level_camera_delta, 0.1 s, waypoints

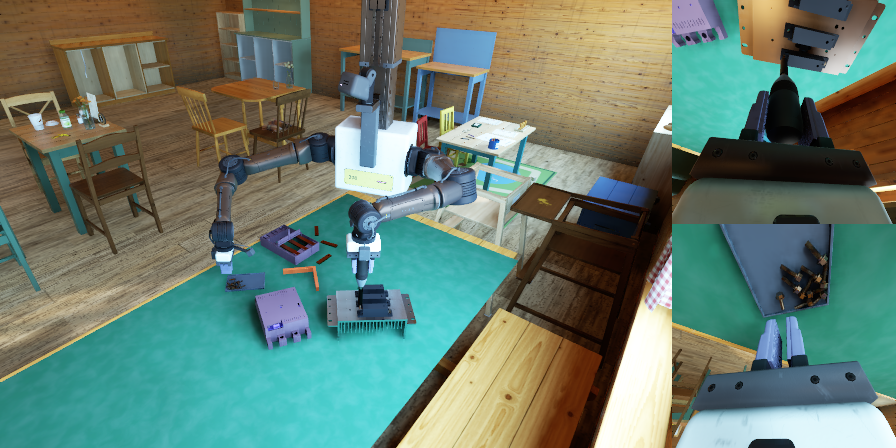R -417 963 1223, -6 100 0, 7 0 -100, 10. L 81 735 950, 0 100 1, 100 0 3, 37. Base. Camera 1024, 0 53 85, 100 0 0

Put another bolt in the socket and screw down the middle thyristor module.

R500513499499501508499 L499506500500500500464 B500501500
